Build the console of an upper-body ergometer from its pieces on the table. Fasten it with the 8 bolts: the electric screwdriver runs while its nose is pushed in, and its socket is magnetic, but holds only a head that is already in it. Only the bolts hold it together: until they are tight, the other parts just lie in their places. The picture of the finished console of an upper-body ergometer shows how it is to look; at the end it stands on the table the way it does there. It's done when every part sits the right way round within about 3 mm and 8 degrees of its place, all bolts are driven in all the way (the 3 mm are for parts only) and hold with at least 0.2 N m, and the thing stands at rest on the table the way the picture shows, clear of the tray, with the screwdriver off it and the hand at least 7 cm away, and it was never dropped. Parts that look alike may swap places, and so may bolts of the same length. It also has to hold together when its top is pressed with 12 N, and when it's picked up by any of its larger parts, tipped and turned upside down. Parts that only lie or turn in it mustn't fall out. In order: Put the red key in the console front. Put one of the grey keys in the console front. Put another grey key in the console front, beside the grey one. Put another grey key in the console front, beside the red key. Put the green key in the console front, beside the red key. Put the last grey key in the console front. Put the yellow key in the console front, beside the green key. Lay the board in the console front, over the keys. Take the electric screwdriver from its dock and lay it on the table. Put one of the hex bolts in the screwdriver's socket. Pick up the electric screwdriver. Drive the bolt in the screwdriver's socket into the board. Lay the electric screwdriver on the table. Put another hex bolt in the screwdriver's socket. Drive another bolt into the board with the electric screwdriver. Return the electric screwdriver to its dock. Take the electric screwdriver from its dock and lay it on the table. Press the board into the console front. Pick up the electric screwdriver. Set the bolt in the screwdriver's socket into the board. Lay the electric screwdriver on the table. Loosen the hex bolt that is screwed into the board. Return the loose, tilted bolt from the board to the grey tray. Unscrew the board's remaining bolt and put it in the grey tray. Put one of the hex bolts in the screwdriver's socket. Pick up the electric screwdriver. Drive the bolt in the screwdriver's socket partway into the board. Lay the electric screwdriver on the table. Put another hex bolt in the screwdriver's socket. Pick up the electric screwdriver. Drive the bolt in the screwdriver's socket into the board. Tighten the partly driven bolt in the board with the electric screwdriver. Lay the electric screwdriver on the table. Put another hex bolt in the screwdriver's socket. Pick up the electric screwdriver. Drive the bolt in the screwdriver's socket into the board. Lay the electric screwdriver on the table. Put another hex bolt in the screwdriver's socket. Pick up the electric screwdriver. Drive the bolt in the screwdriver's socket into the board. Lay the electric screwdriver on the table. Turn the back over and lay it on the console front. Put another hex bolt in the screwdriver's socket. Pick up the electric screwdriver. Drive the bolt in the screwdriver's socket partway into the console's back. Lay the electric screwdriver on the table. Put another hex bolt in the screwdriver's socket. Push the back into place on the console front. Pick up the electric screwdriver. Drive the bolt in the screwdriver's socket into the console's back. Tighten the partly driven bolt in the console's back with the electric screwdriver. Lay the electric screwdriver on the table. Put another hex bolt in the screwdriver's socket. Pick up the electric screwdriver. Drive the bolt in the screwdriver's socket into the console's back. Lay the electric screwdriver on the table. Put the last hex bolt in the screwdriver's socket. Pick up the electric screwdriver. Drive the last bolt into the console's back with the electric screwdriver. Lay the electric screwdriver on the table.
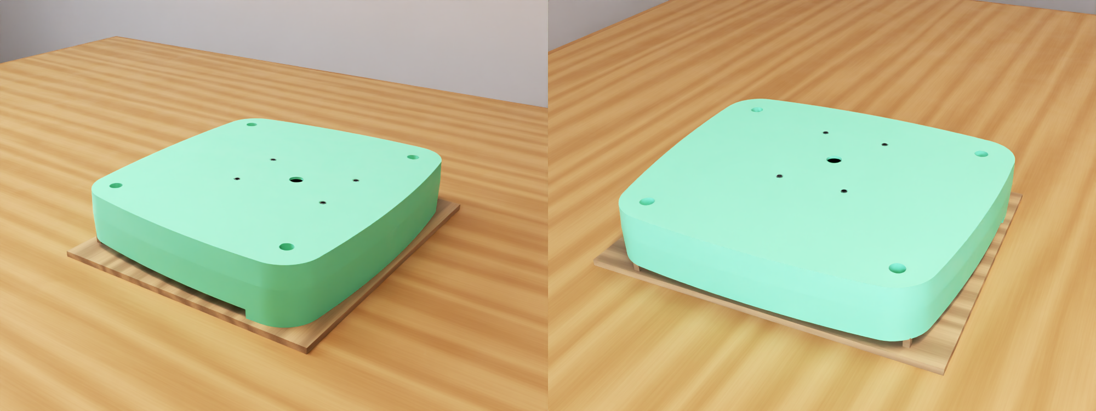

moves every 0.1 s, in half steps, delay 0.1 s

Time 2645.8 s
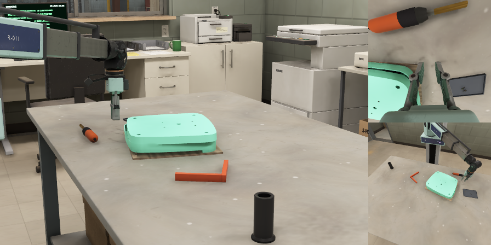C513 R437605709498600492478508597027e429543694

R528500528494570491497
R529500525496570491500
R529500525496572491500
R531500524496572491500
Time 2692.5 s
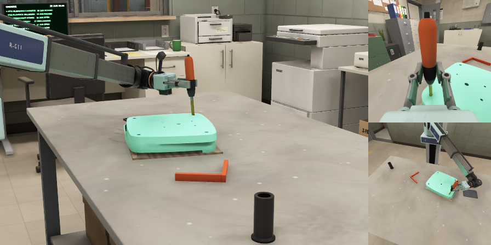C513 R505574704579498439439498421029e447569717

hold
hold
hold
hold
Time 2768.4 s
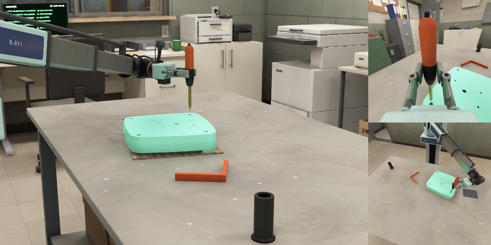C513 R504564703579499439439499421029e446560717

hold
hold
hold
hold
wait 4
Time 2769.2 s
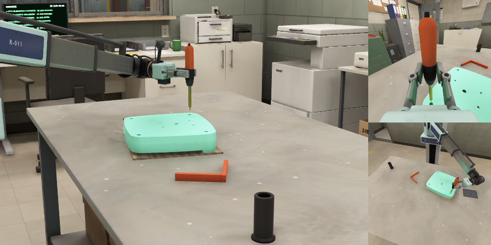C513 R504564703579499439439499421029e446560717

R500502500
R500508500
R498512501
R499512503
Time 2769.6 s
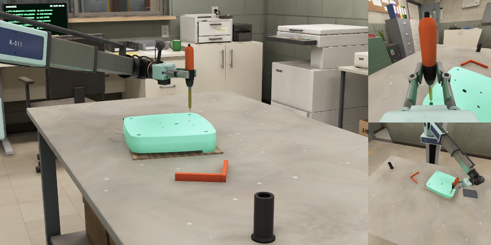C513 R504565703579499439439499421029e446560717

R499512503
R500514500
R500514500
R500514500
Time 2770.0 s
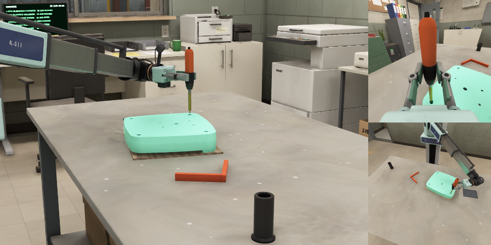C513 R504568704579499439439498421029e446563717

R500512500
R500512500
R500510500
R500512500
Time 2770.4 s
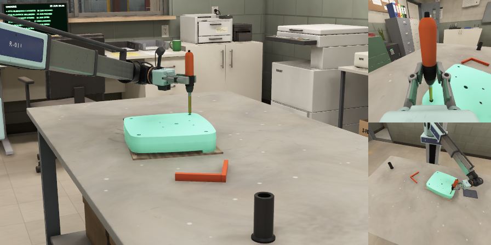C513 R504570704579499439439499421029e446565717

R500512500
R500512500
R500510500
R498508501
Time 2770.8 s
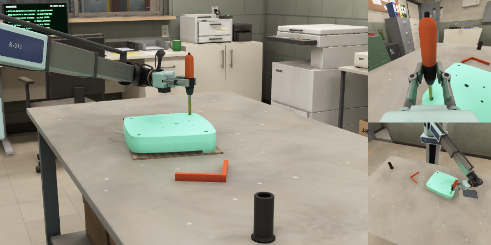C513 R504572704579499439439499421029e446567717

R498508501
R500498500
hold
hold
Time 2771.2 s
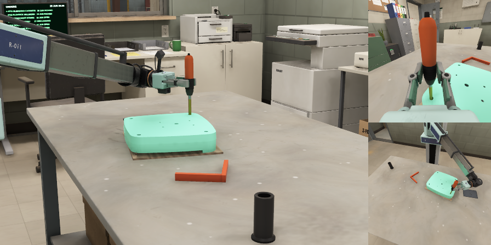C513 R504573704579499439439499421029e446568718

hold
hold
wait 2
R500500500
R497504499
